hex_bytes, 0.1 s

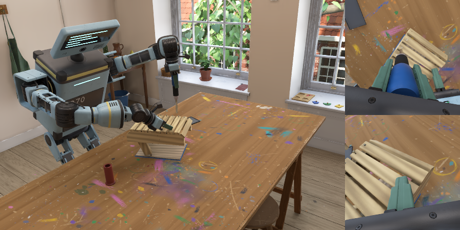R -51 681 1392, 69 60 40, 50 0 -86, 0. L -9 506 1548, 10 99 2, 12 0 -99, 36. Base. Camera 868, -2 40 92, 100 6 0

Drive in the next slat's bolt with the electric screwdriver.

800800800800800800FF7800800800800800800C2F800800800
